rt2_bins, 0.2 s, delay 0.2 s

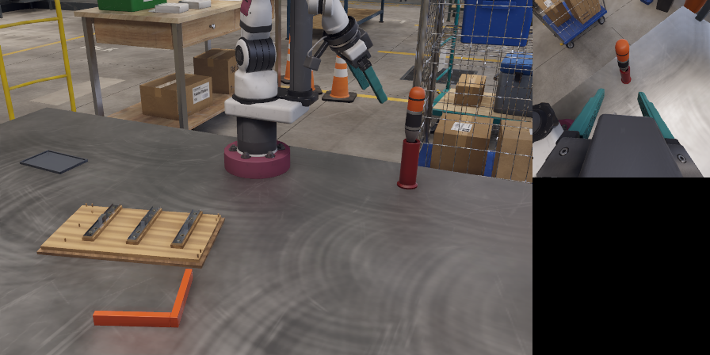R 57 302 1008, -51 31 -80, 68 72 -15, 62. Camera 1176 582 1318, -82 -39 -41, -42 91 -1

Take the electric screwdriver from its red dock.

0 113 145 116 138 124 156 57
